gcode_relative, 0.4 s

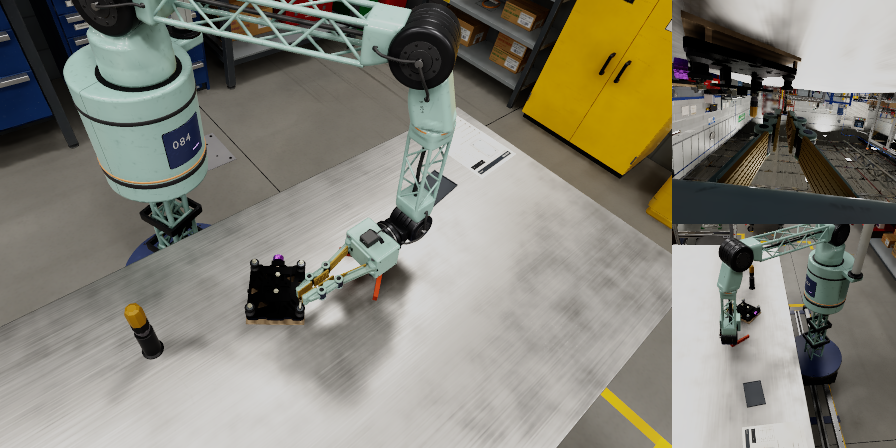R 622 -150 114, -35 -93 -9, 93 -36 3, 11. Base. Camera 876 -629 1011, -26 59 -76, 86 50 9

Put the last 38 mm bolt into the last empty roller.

G91 G1 X0.3 Y-0.6 Z-2.5 A0.0 B0.0 C0.0 S0.0
